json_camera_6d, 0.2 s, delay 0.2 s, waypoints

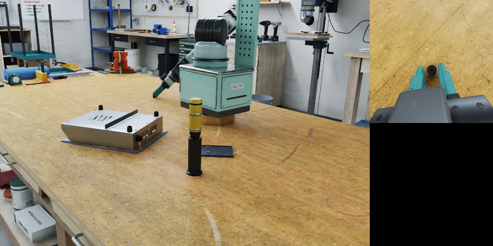R -161 -165 2039, -72 66 21, 1 -29 96, 28. Camera 1217, 1 -96 -29
{"arm": {"position": [-0.161, -0.165, 2.039], "rotation": [-0.697, -0.689, -0.199, 0.013, -0.289, 0.957], "gripper": 0.028}}

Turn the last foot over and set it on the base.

{"arm": {"position": [-0.161, -0.160, 2.041], "rotation": [-0.705, -0.681, -0.197, 0.013, -0.291, 0.957], "gripper": 0.028}}
